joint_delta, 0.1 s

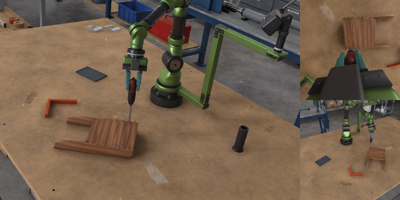R joints 23 -2 39 113 -5 66 -60, 342 139 989, 17 21 -96, 79 -61 0, 31. Camera 1159 1131 1696, -59 -63 -51, -77 62 11

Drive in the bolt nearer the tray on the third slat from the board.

R499503501509503486507469
